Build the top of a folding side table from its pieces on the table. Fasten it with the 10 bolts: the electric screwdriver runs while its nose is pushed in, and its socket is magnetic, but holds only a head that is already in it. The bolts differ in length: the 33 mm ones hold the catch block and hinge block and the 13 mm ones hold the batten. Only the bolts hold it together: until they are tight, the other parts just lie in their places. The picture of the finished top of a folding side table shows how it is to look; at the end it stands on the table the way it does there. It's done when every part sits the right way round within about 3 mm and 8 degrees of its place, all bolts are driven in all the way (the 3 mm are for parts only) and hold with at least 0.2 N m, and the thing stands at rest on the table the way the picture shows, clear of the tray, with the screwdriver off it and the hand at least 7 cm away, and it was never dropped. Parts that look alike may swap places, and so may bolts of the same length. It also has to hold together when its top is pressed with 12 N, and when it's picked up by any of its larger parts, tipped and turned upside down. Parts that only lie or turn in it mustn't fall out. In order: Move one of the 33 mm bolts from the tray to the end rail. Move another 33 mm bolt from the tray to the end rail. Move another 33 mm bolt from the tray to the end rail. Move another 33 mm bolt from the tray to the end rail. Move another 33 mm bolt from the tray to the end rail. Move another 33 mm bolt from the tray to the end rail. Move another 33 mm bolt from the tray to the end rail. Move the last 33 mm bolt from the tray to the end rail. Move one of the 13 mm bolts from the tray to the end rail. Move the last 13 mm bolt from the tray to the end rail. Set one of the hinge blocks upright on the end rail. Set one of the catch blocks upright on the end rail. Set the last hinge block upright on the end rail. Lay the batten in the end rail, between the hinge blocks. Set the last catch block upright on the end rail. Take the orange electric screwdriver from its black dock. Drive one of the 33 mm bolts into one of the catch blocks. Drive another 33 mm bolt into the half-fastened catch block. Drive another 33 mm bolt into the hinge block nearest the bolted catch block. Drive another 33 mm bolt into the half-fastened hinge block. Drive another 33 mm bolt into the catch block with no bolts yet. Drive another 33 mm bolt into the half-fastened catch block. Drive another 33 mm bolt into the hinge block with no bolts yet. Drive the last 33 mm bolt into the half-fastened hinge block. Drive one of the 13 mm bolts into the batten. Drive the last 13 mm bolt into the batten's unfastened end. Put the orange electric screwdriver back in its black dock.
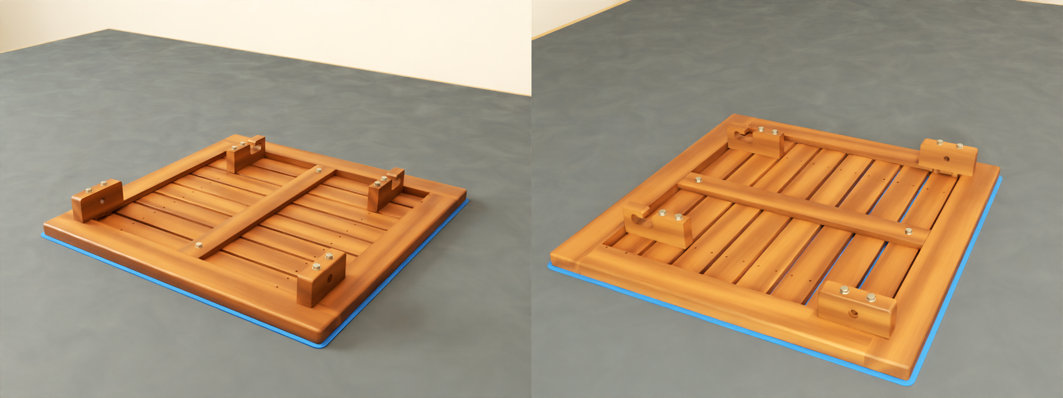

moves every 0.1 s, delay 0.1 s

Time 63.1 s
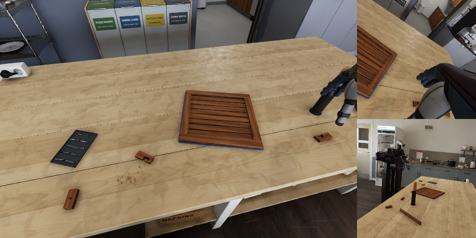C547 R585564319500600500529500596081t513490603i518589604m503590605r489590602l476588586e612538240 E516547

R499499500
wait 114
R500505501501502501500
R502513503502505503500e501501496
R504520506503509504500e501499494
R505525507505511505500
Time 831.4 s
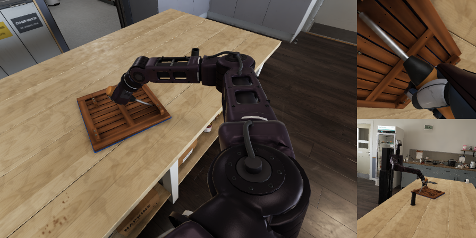C550 R440609374434536566477574437000t530551588i516529567m505525565r493522562l482523563e534563338 E449550

hold
Re504520496
Ri501507476
hold
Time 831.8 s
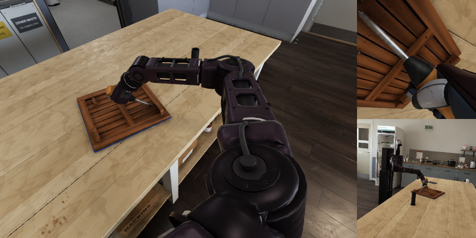C550 R440608374434536566477574437000t530550588i516529567m505525565r493522562l482523563e534565338 E449550

hold
hold
hold
hold
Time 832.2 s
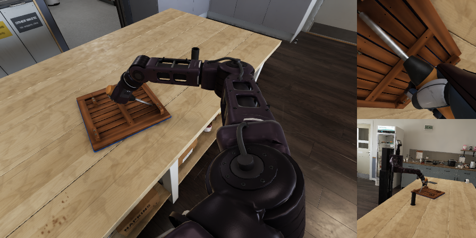C550 R440608374434536566477574437000t530551588i517529567m505525565r493522562l482523563e534567338 E449550

hold
hold
Ri500507476
hold
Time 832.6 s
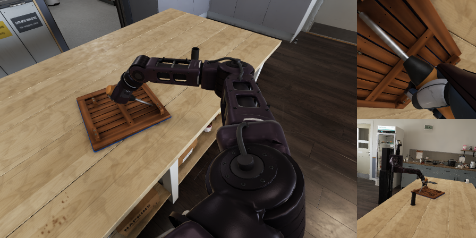C550 R440608374434536566477574437000t531551588i517529567m505525565r493522562l482523563e534567338 E449550

hold
hold
hold
hold
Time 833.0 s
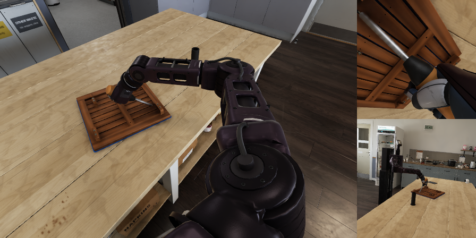C550 R440608374434536566477574437000t531551588i516529567m505525565r493522562l482523563e534567338 E449550

R500501498
R497500496
R494498495
R493496494
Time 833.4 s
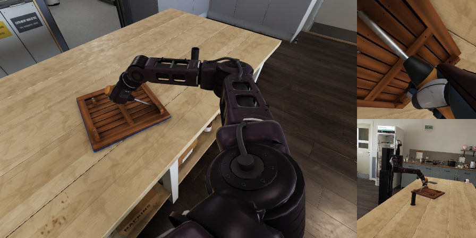C550 R439608373434536566478575437000t531550588i516529567m505525565r493522562l482523563e533567337 E449550

R494491494r499513480
R496485495499500502500
R498478494498499503500
R499472493497499504500
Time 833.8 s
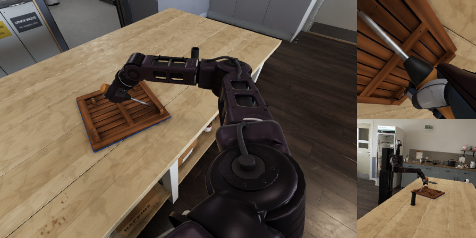C550 R436604371433535566476573436000t531551588i516529567m505525565r493521562l482523563e532567337 E449550

R498466491495499505500
R495461487493499508500
R492466484492500511500
R491476481490500514500
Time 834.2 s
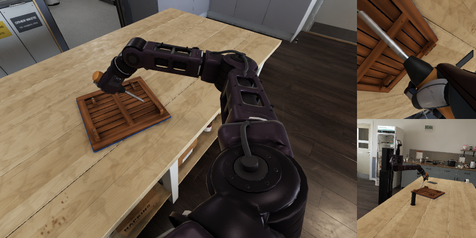C550 R435589367429533562469565431000t531551588i516529567m505525565r493521562l482523563e534563338 E449550

R493484482490500515500
R497486486490501516500
R503488490490502516500
R509490494491503516500
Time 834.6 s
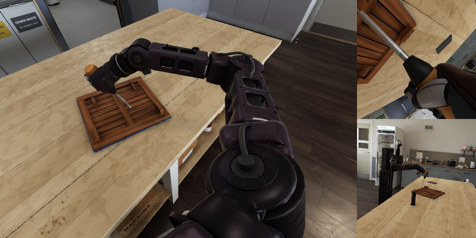C550 R432582361423525559456546423000t531551588i516529567m505525565r493521562l482523563e538564337 E449550

R516491498492504516500
R521493502493505515500
R520501503494505512500r498513481
R515511503496503508500
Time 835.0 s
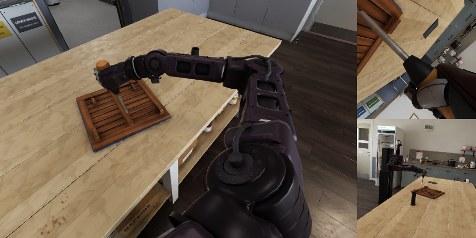C550 R439579361423514562442525422000t531551588i516529567m505525565r493521562l482523563e548564334 E449550

R509517502498502504500
R503518500
R500515498500500500500
R499511498
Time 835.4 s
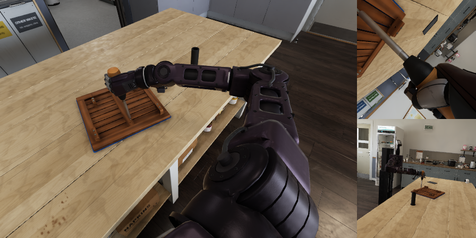C550 R443587362423511563439519423000t531551588i516529567m505525565r493521562l482523563e552569331 E449550

R500506498
hold
hold
Rm499513482
hold
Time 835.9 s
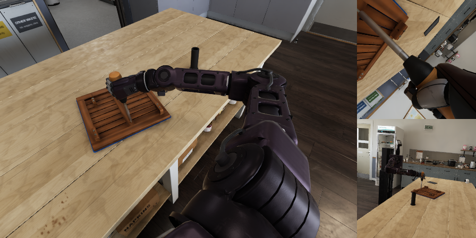C550 R443589362423511563439519423000t531551588i516529567m504525565r493521562l482523563e552570330 E449550

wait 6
R499499499
R497500499e498497502
R496500499m500513482
R497500499
R499501498
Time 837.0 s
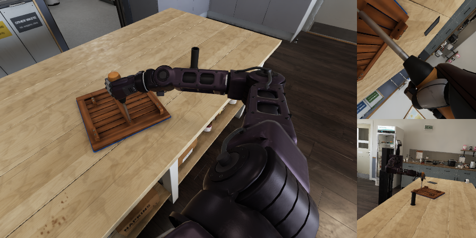C550 R442589362423511563439519423000t531551588i516529567m504525565r493521562l482523563e551570331 E449550

R500501499
R500501499
hold
hold
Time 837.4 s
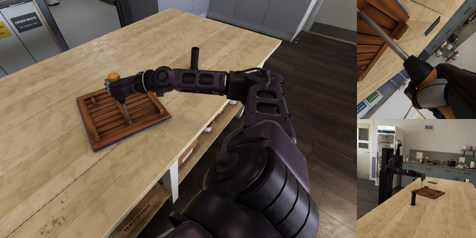C550 R441590362423511563439519423000t531551588i516529567m504525565r493521562l482523563e551570331 E449550

hold
Ri499508477
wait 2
Rt497510494
Ri500507476
hold
R500500499
R500501499
R500502499
R500502499
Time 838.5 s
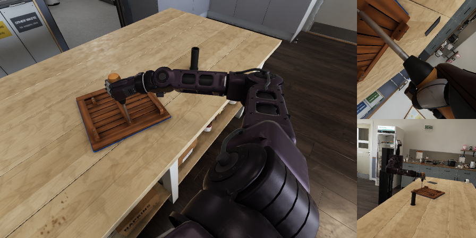C550 R441590362423511563439519423000t530551588i516529567m504525565r493521562l482523563e551571331 E449550

Ri501507477
R500501499
Re500505498
Rt498510494m500514482
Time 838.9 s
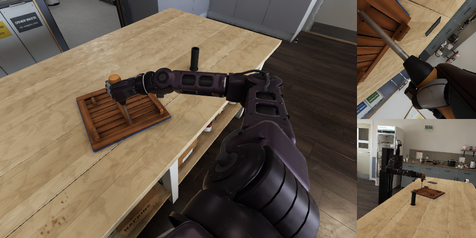C550 R442592362423511563439519423000t530551588i516529567m504525565r493521562l482523563e551572331 E449550

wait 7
Ri500507477
R499501498t498510494
R499503498
Rr499514481
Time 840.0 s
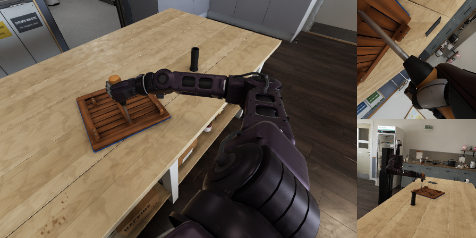C550 R441592362423511563439519423000t530551587i516529567m505525565r493521562l482523563e550573330 E449550

R500503499
R500504499
hold
hold
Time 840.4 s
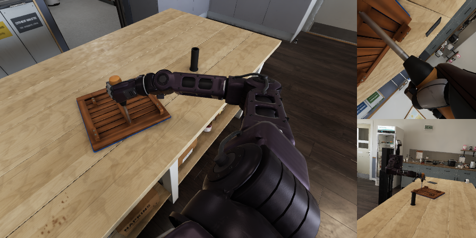C550 R442593362423511563439519423000t530551587i516529567m505525565r493521562l482523563e550574330 E449550

R499504499i500507476
hold
R499504499
Rt499510494
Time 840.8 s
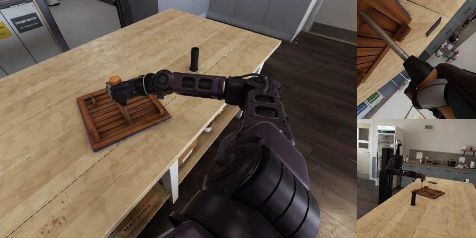C550 R441593363424511563439519423000t530551587i516529567m505525565r493521562l482523563e550574330 E449550

R499504498
R499505498
hold
hold
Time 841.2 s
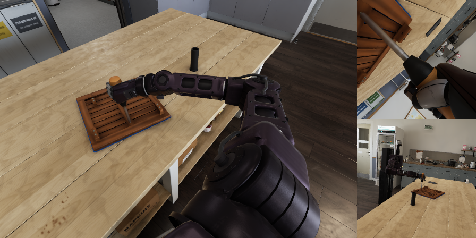C550 R441593362424511563439519423000t531551587i516529567m505525565r493521562l482523563e550574330 E449550

hold
hold
R500504499
R500505499r498513481
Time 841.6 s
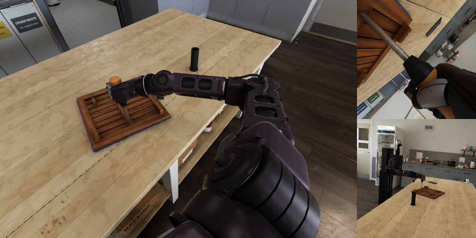C550 R441593362424511563439519423000t531551587i516529567m505525565r493521562l482523563e550574330 E449550

Rt498510495
hold
hold
hold
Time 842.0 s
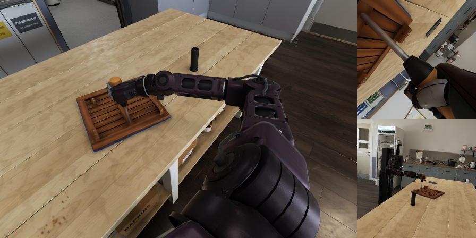C550 R442594363424511563439519423000t531550588i516529567m505525565r493521562l482523563e550575330 E449550

R499504498t497511494
hold
R499505499
hold
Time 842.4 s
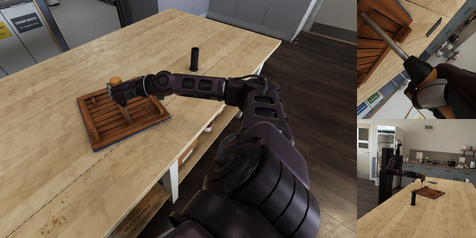C550 R441594362424511563439519423000t530550589i516529567m505525565r493521562l482523563e550575330 E449550

Rt498511493
hold
hold
hold
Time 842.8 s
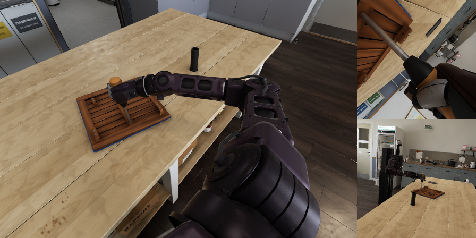C550 R441594363424511563439519423000t530550588i516529567m505525565r493521562l482523563e550575330 E449550

hold
hold
R499504498
hold
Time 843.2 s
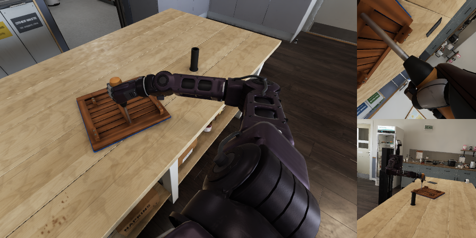C550 R441594363424511563439519423000t530550588i516529567m505525565r493521562l482523563e550575330 E449550

hold
R499504499
hold
R500505499
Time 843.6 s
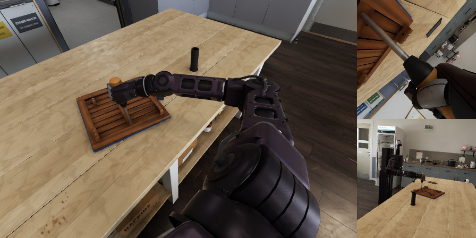C550 R441594362423511563439519423000t530550588i516529567m505525565r493521562l482523563e550575330 E449550

hold
hold
hold
hold
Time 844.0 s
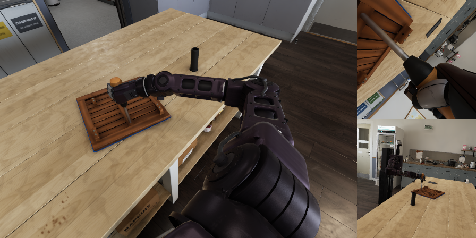C550 R441594363423511563439519423000t530550588i516529567m505525565r493521562l482523563e550576330 E449550

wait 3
Re475589459
hold
Rl499511473
Rr499514482
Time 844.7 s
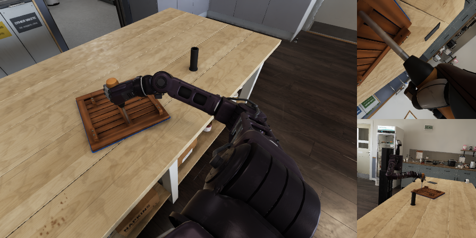C550 R441594361422511562441520422000t530551588i516529566m505525564r493521562l482522563e545592323 E449550

hold
hold
R500504499
hold
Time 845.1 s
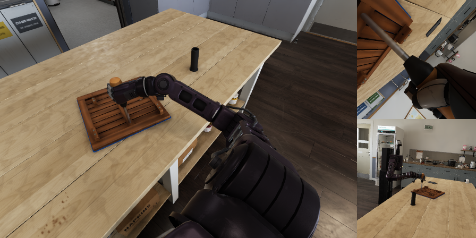C550 R441594363423511563439519423000t530551588i516528566m505525564r493522562l482523563e544597320 E449550

hold
hold
hold
hold
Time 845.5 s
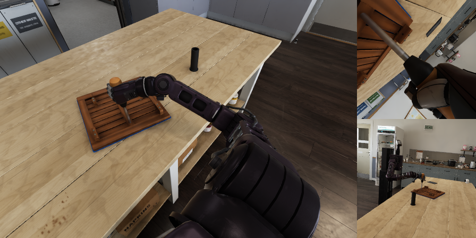C550 R441594363424511564439519423000t530551588i516528566m505525564r493522562l482523563e544597320 E449550

Rm500514483
hold
hold
Rr498513482
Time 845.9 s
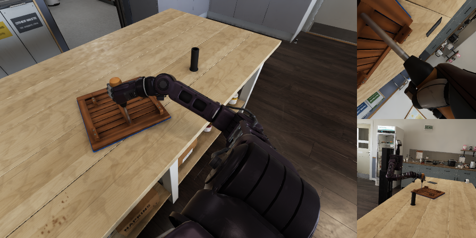C550 R441594363424511564439519423000t530551588i516528566m505525564r493522562l482523563e544597320 E449550

hold
hold
hold
R500501499
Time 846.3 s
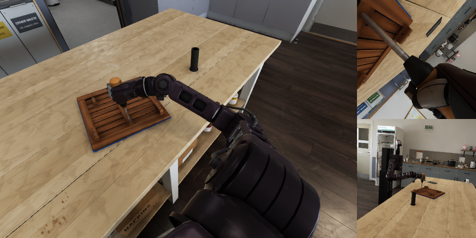C550 R441594363424511564439519423000t530551588i516528566m505525564r493522562l482523563e544597320 E449550

R500496499
R499492499501499498500
R498489498501498498500
R497483497502496497500
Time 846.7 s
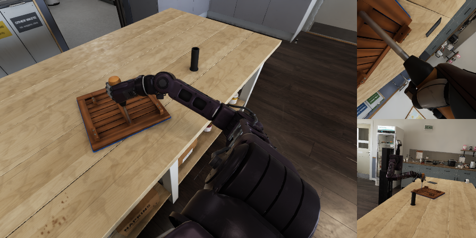C550 R441592362423511563440520423000t530551588i516528566m505525564r493522562l482523563e544596321 E449550

R494483495503492494500
R489486497504490491500
R485489500505489489500
R483493503506490486500
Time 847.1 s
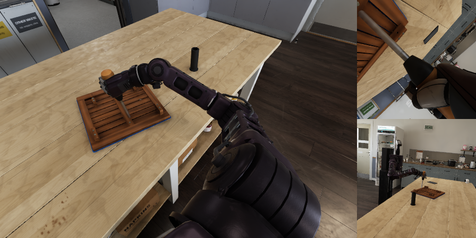C550 R437587361418516555451529418000t530551588i516528566m505525564r493522562l482523563e540592325 E449550

R481498507506491484500r498513481
R480503510507494483500
R480506511509496484500
R483507512511500485500
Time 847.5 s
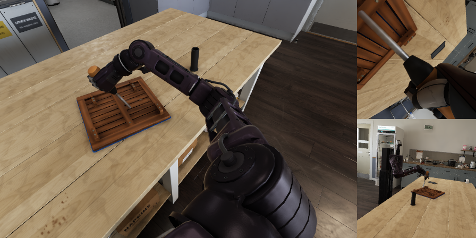C550 R429588365417529547469546417000t530551588i516528566m505525564r493521562l482523563e527585332 E449550

R486508512512505487500m499514483
R488509512513509490500
R490510511514511492500
R491511511514512493500
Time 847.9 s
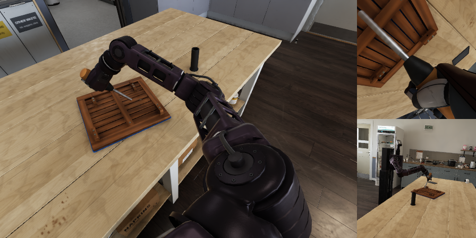C550 R423592371427533559473565429000t530551588i516528566m504525565r493521562l482523563e517581334 E449550

R491511510514512493500
R492513510514512494500
R492515510514512495500r499513481
R494517507513511497500
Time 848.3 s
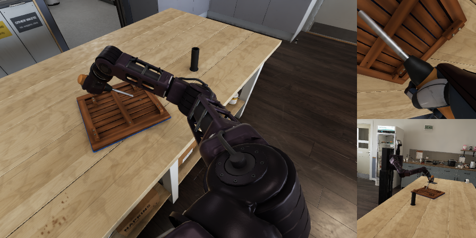C550 R420597377441526577470581450000t530551588i516528566m504525565r493521562l482523563e512582333 E449550

R496518503512510498500
R499518500509507500500
R499516499506504500500
R500511499503502500500m500513483
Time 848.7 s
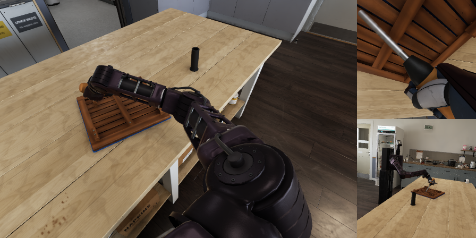C550 R419605380452514586466588467000t530551588i516528566m504525565r493522562l482523563e508586330 E449550

R500505498501501500500
hold
hold
hold
hold
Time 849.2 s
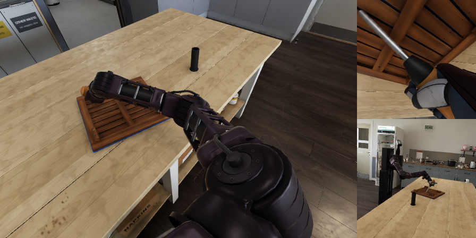C550 R419607380453512587466589469000t530551588i516528566m504525565r493522562l482523563e508588329 E449550

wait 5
Rm501513482
hold
hold
hold
R501499498
R502500499
R503502499500499501500m499513483
R504502500
R505501501l500512473
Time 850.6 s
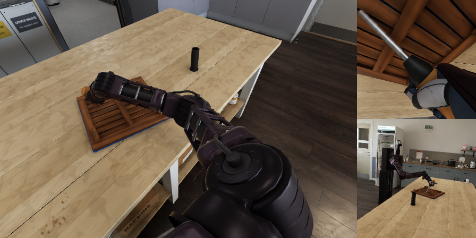C550 R420608380452512587465588469000t530551587i516528566m505525564r493522562l482523563e509589329 E449550

R505499502l499512473
R507498503
R509498504
R511499505
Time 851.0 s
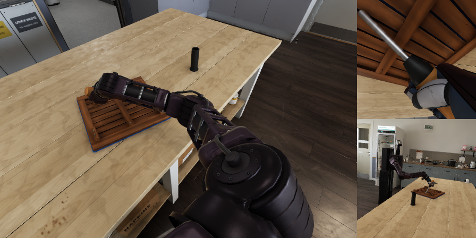C550 R422609381452511587465588469000t530551588i516528566m504525564r493522562l482523563e511589330 E449550

R512499506
R512498506500500500500
R510498505
R509498504
